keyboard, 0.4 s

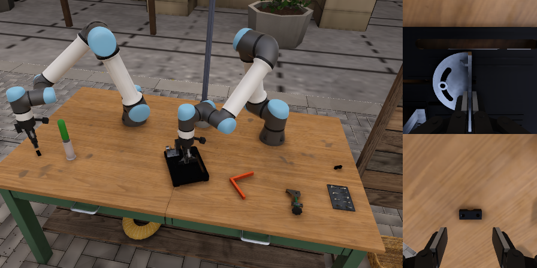R -819 965 1197, 0 100 0, 61 0 -79, 57. L -42 986 1120, 0 100 0, 28 0 -96, 3. Camera 1048, 2 60 80, 100 -3 0

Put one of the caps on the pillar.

L> f3 x2
